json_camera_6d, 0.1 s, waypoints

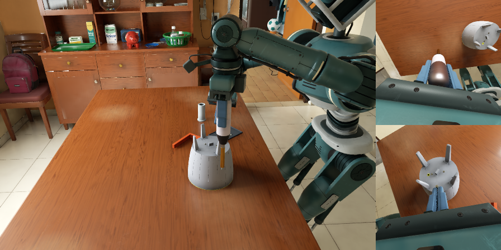R 118 -14 1095, -22 95 -23, -94 -14 31, 2. L 91 -17 690, 3 88 48, 34 -46 82, 36. Base. Camera 716, -3 -88 -48
{"right": {"position": [0.118, -0.014, 1.095], "rotation": [-0.257, -0.284, -0.924, -0.941, -0.143, 0.306], "gripper": 0.002}, "left": {"position": [0.091, -0.017, 0.690], "rotation": [-0.938, -0.138, 0.318, 0.344, -0.461, 0.818], "gripper": 0.036}, "base": [0.000, 0.000, 0.000]}

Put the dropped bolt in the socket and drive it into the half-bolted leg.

{"right": {"position": [0.121, -0.015, 1.109], "rotation": [-0.203, -0.516, -0.832, -0.935, -0.150, 0.321], "gripper": 0.000}, "left": {"position": [0.091, -0.018, 0.690], "rotation": [-0.941, -0.134, 0.311, 0.337, -0.461, 0.821], "gripper": 0.000}, "base": [0.000, 0.000, 0.000]}
